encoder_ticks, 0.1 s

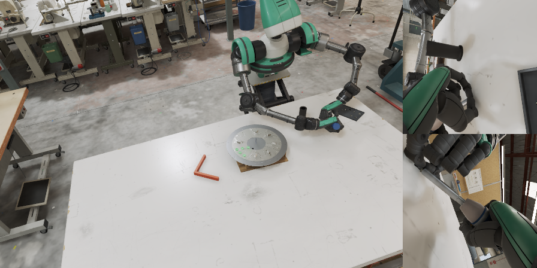R joints 60 9 -42 62 106 -39 -110, 686 95 41, 61 53 -59, -18 82 55, 0, tips 35 64 103, 20 37 69, 5 35 70, -9 31 65, -21 30 63. L joints 79 53 -77 97 111 -51 -101, 554 106 1, 47 -24 -85, 46 89 0, 0, tips 19 -38 106, 21 -51 106, 6 -45 63, -10 -43 56, -22 -42 51. Torso joints 150. Base. Camera 1562 -770 1064, -75 12 -66, 26 96 -13
2729,2154,1573,2753,3251,1607,799,0,35,64,103,20,37,69,5,35,70,-9,31,65,-21,30,63,2945,2656,1173,3149,3315,1469,897,0,19,-38,106,21,-51,106,6,-45,63,-10,-43,56,-22,-42,51,150,0,0,2048

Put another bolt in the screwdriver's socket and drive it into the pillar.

2723,2158,1568,2766,3244,1617,809,0,34,66,102,21,44,57,6,43,58,-9,41,52,-21,39,47,2944,2654,1172,3147,3314,1470,894,0,20,-43,105,21,-46,104,6,-45,63,-11,-43,56,-21,-41,52,150,0,0,2048
